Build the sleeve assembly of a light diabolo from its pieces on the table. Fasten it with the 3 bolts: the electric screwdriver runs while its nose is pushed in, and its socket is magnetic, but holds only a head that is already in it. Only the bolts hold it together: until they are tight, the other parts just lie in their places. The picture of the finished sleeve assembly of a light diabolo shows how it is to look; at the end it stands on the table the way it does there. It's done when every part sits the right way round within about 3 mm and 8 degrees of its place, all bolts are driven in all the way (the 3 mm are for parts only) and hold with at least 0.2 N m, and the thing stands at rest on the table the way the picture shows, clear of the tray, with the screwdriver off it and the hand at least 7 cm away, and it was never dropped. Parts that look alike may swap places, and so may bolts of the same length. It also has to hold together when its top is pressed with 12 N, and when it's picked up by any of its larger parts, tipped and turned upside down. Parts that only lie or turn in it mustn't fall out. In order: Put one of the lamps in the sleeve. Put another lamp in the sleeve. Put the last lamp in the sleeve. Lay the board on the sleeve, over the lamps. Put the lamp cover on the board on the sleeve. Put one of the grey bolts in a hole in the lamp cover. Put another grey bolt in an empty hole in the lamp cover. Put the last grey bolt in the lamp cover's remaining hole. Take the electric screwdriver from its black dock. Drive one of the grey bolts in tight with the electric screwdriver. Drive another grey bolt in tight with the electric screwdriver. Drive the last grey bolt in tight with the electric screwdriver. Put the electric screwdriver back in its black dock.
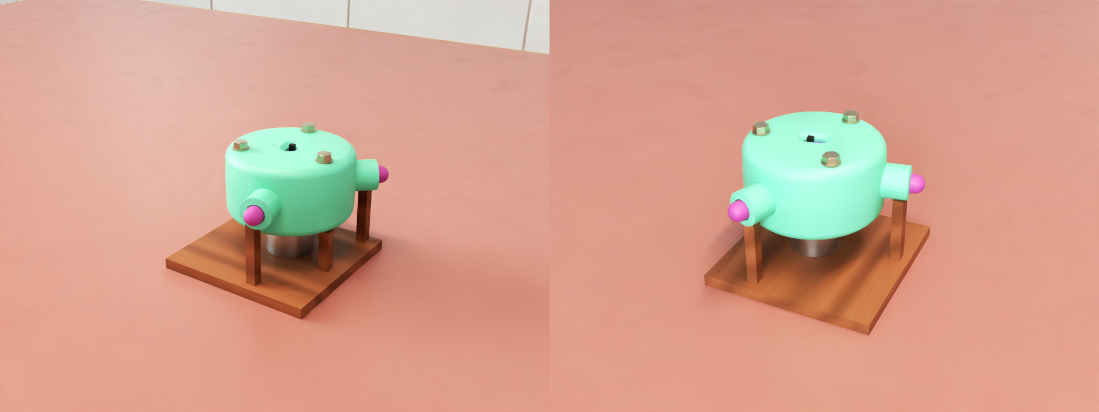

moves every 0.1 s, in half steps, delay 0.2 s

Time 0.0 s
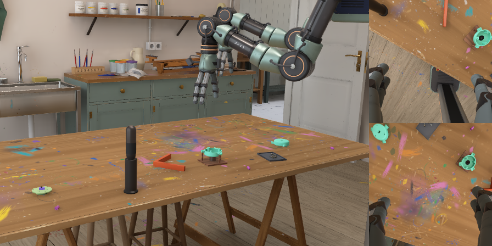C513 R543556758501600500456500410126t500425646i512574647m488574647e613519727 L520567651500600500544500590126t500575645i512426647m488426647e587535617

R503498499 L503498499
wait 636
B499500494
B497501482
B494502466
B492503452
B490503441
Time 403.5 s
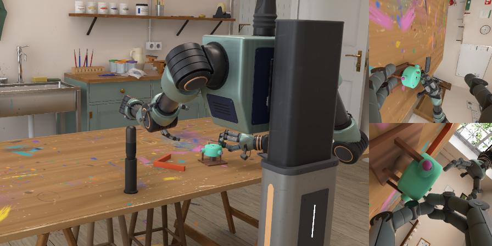C513 R536622712406507534473425440000t500496628i512503629m488502629e639602631 L496605713582535546529406520110t500564646i512437647m488437647e481577614

hold
hold
hold
hold
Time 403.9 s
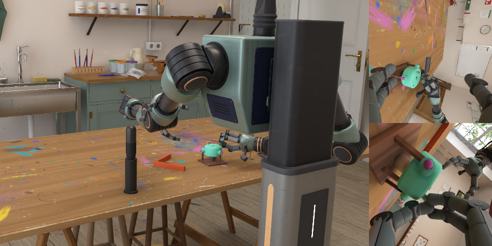C513 R537622713406503535475425439000t500496628i512503630m488502629e638603630 L496605713582535546529406520110t500564646i512437647m488437647e481577614

hold
hold
hold
hold
hold
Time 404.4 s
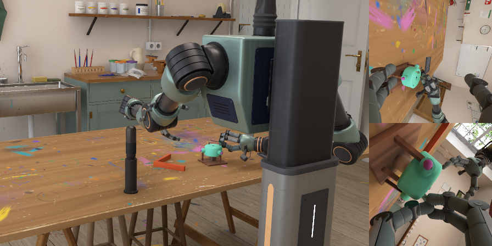C513 R536622713406503534475425439000t500496628i512503630m488502629e638603630 L496605713582535546529406520110t500564646i512437647m488437647e481577614

hold
hold
hold
hold
hold
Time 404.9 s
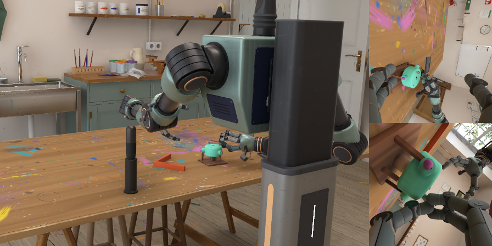C513 R536622713406503534475425439000t500496628i512503630m488502629e638603630 L496605713582535546529406520110t500564646i512437647m488437647e481577614

hold
hold
hold
hold
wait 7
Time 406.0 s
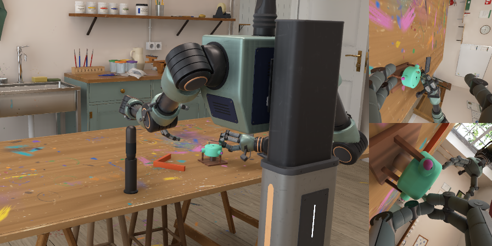C513 R536622713406503534475425439000t500496628i512503630m488502629e638603630 L496605713582535546529406520110t500564646i512437647m488437647e481577614

hold
hold
hold
hold
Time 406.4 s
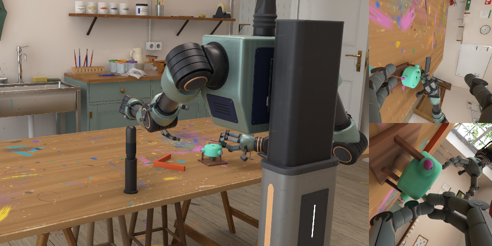C513 R536622713406503534475425439000t500496628i512503630m488502629e638603630 L496605713582535546529406520110t500564646i512437647m488437647e481577614

hold
hold
hold
hold
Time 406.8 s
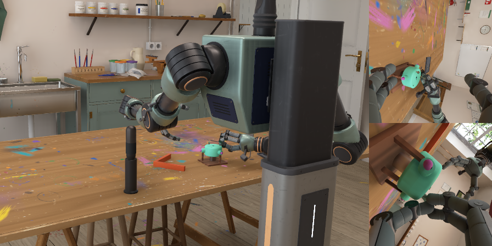C513 R536622713406503534475425439000t500496628i512503630m488502629e638603630 L496605713582535546529406520110t500564646i512437647m488437647e481577614

hold
hold
hold
hold
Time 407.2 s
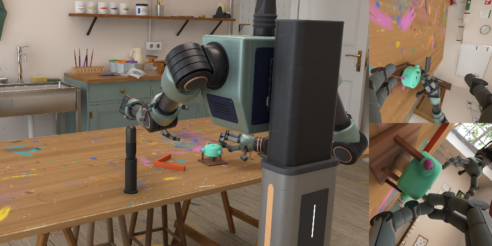C513 R536622713406503534475425439000t500496628i512503630m488502629e638603630 L496605713582535546529406520110t500564646i512437647m488437647e481577614

hold
hold
hold
hold
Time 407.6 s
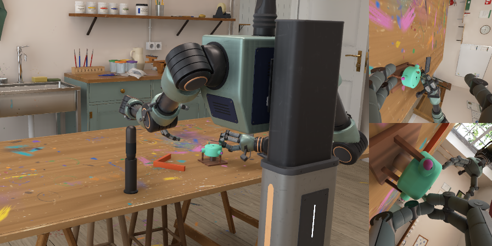C513 R536622713406503534475425439000t500496628i512503630m488502629e638603630 L496605713582535546529406520110t500564646i512437647m488437647e481577614

hold
hold
hold
hold
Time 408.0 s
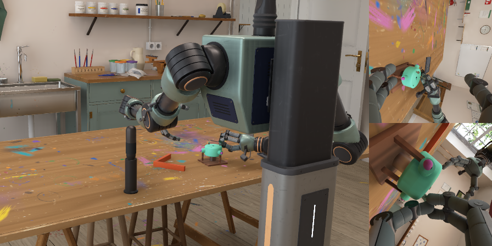C513 R536622713406503534475425439000t500496628i512503630m488502629e638603630 L496605713582535546529406520110t500564646i512437647m488437647e481577614

hold
hold
hold
hold
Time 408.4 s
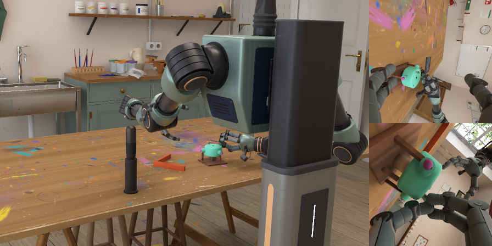C513 R536622713406503534475425439000t500496628i512503630m488502629e638603630 L496605713582535546529406520110t500564646i512437647m488437647e481577614

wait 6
Rt500499500i500501500m500501500
Rt500497501i500503501m500504501
Rt500494501i500506501m500506501
Rt500494501i500506501m500506501
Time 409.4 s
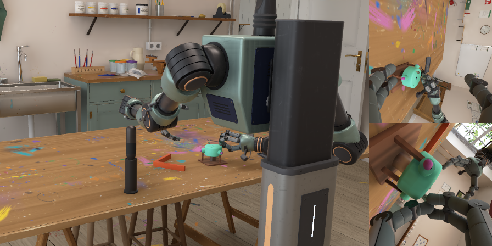C513 R536622713406503534475425439000t500496628i512503630m488503629e638603630 L496605713582535546529406520110t500564646i512437647m488437647e481577614

hold
hold
hold
Ri500501500m500501500
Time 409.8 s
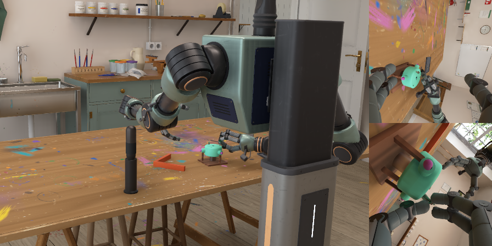C513 R536622713406503534475425439002t500490629i512509631m488509631e638603630 L496605713582535546529406520110t500564646i512437647m488437647e481577614

Rt500498500i500502500m500502500
hold
hold
hold
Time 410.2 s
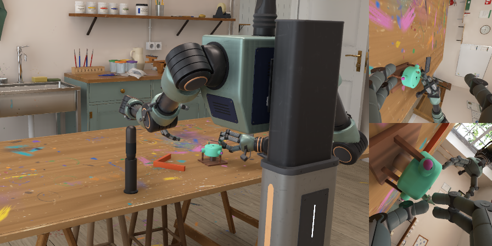C513 R536622713406503534475425439005t500489629i512510631m488510631e638603630 L496605713582535546529406520110t500564646i512437647m488437647e481577614

Rt500498500i500502500m500502500
hold
Rt500499500
hold
R499496497t500498500i500502500m500502500
R499494497
R501488496
R504484495
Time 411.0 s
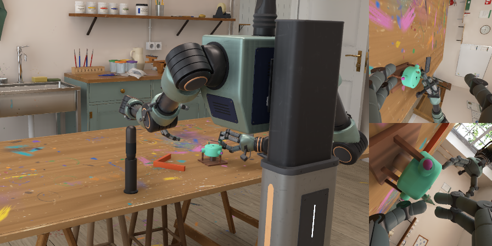C513 R536622713406503534475425439011t500485629i512514631m488514631e638603630 L496605713582535546529406520110t500564646i512437647m488437647e481577614

R507480494
R507476494
R508478496
R506482496
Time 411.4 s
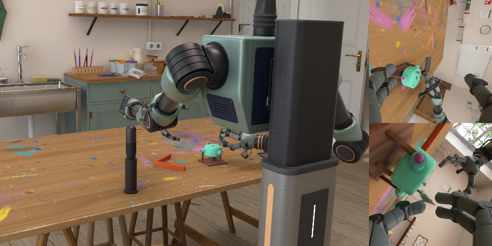C513 R537619712406503534475425439013t500484629i512514631m488514631e640601631 L496605713582535546529406520110t500564646i512437647m488437647e481577614

R505488498
hold
hold
hold
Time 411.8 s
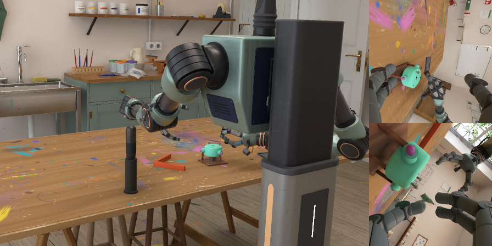C513 R538616712406503534475425439013t500484629i512514631m488514631e644599632 L496605713582535546529406520110t500564646i512437647m488437647e481577614

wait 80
R505498498503496499500t500498500i500502500m500502500
R516502502507490494500
R531508507514480486500t500497500i500503500m500503500
R551514512521466478500
R566518518525456467500t500497501i500503500m500503500
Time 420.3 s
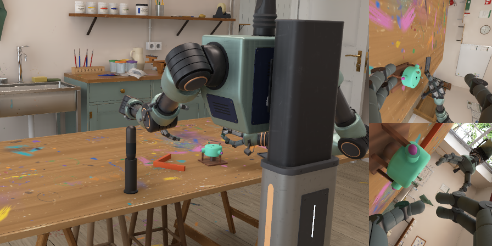C513 R540616712405504532476426437015t500483629i512516631m488516631e645597634 L496605713582535546529406520110t500564646i512437647m488437647e481577614

R579520523527452456500
R583520524524452445500t500497500i500503500m500503500
R581520523523458438500
R579520523520464433500
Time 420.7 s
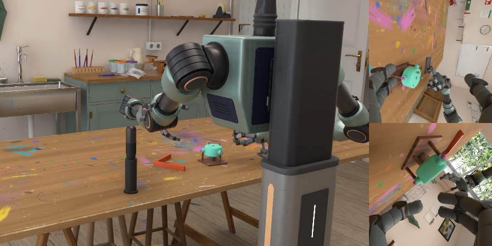C513 R553621715403523506482443420021t500480630i512519631m488519631e653586648 L496605713582535546529406520110t500564646i512437647m488437647e481577614

R579518523515472429500
R579518523513482424500
R574518519513492424500
R571518515514498422500
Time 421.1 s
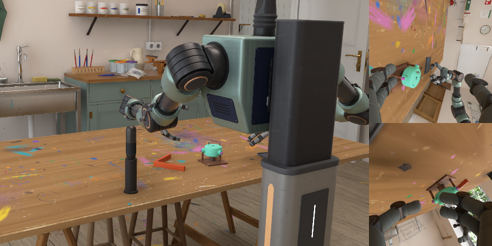C513 R570627720425565488483464408025t500478629i512521631m488521631e655574660 L496605713582535546529406520110t500564646i512437647m488437647e481577614

R568522512513506424500
R558522511513512430500
R544520508510514444500
R528516504507512462500
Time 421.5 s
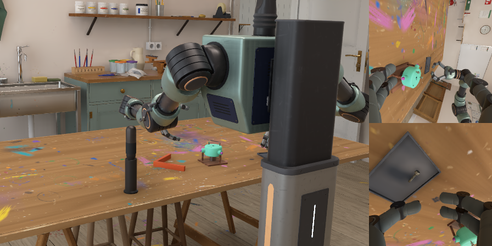C513 R587632725471595493471484406025t500478629i512521631m488521631e651575664 L496605713582535546529406520110t500564646i512437647m488437647e481577614

R515514499504508478500
R505508498
hold
hold
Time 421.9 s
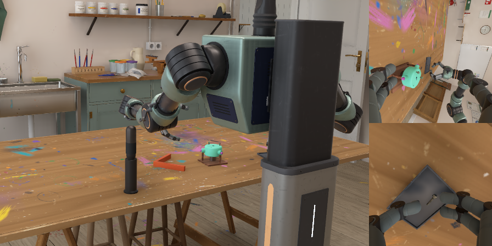C513 R595636727499600500460499408025t500478629i512521631m488521631e643584663 L496605713582535546529406520110t500564646i512437647m488437647e481577614

hold
hold
hold
hold
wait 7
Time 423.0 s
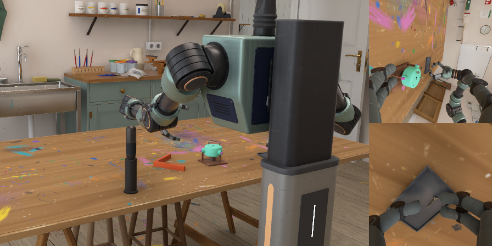C513 R595636727500600500460500408025t500478629i512521631m488521631e643585663 L496605713582535546529406520110t500564646i512437647m488437647e481577614

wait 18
Rt500507500i500494500m500495500
R499500497
R499502496m500495500
R498506495500498500500t500503500i500495500m500495500
R498508495t500502500m500496500
R498510495t500498500i500499500m500499500
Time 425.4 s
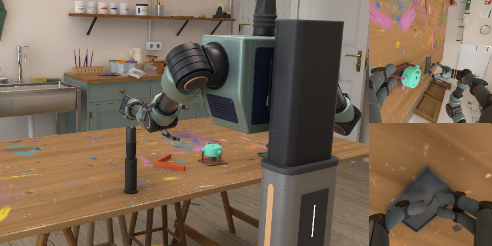C513 R595637726500600500460500408014t500485630i512515631m488516631e642585662 L496605713582535546529406520110t500564646i512437647m488437647e481577614

R498512495501498498500t500502498i500496498m500497498
R499512496t500506496i500494497m500494497
R499510497t500507496i500494497m500494497
R501508498t500500502i500502501m500501501
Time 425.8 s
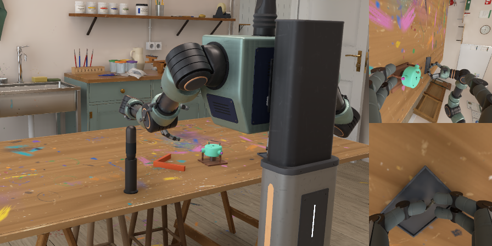C513 R594640726501600500462500408009t500486629i512511630m488512630e641587662 L496605713582535546529406520110t500564646i512437647m488437647e481577614

Rt500497503
hold
hold
hold
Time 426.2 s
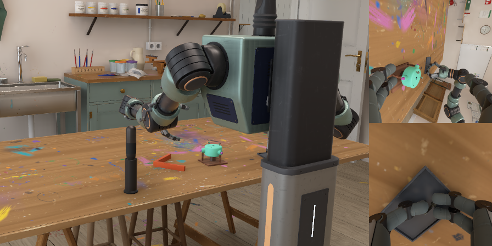C513 R594642726501600500462500408006t500488629i512511630m488511630e640588661 L496605713582535546529406520110t500564646i512437647m488437647e481577614

R499498497
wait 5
R501498498
R501500498
hold
R499500497
R499500497t500501500
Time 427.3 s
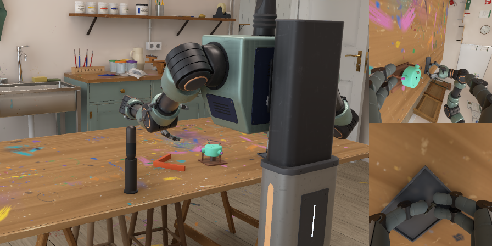C513 R594642726501600500462500408008t500487629i512512630m488512630e640588661 L496605713582535546529406520110t500564646i512437647m488437647e481577614

R499500497t500503499i500498499m500499499
R501500498t500504498i500497499m500497499
Rt500504498i500496499
Rt500504498i500497499m500497499
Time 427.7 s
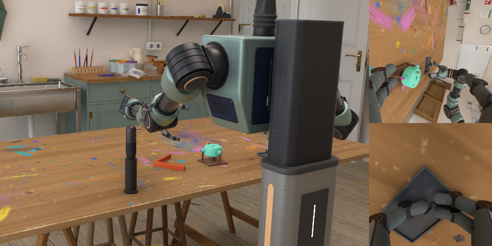C513 R594642726501600500462500408006t500488629i512512630m488512630e640589661 L496605713582535546529406520110t500564646i512437647m488437647e481577614

Rm500497499
Rt500502499i500498499
R499500497t500502500
Ri500498500m500498500
